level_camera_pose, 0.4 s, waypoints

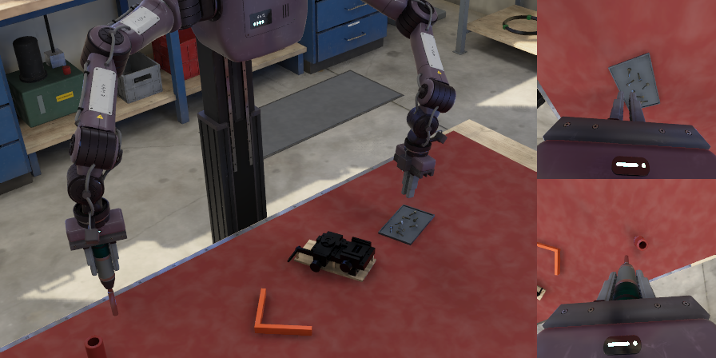R -387 991 1179, 0 100 0, -96 0 -28, 34. L 316 1177 1661, -13 99 -7, 50 0 -87, 9. Base. Camera 1263, -3 56 83, 100 5 0
R403748545500600500404500472034 L579794665487599493550500413009 B500500500

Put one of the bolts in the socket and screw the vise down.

R403747545500600500404500471000 L582809666500600500556500417009
